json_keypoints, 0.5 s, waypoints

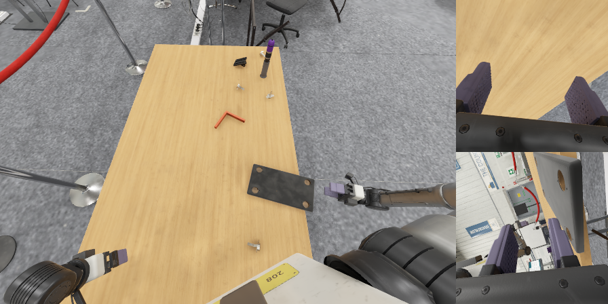R 146 -486 835, 63 77 -12, -17 -2 -98, 40. L 252 370 945, 0 0 -100, 0 100 0, 94. Base. Head -24 66. Camera 215 -24 1513, 37 -16 -91, -40 -92 0
{"right": {"points": [71.2, -577.7, 849.9, 151.7, -485.0, 864.6, 141.3, -486.0, 805.2]}, "left": {"points": [251.5, 370.2, 1065.5, 251.8, 427.1, 945.4, 251.5, 313.1, 945.5]}, "base": [0.0, 0.0, 0.000], "head": [-0.413, 1.150]}

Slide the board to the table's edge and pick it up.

{"right": {"points": [41.8, -579.7, 782.4, 117.3, -486.2, 812.0, 117.1, -486.5, 751.7]}, "left": {"points": [251.4, 370.1, 1065.4, 251.7, 427.2, 945.4, 251.4, 313.2, 945.4]}, "base": [-0.1, 0.0, 0.000]}
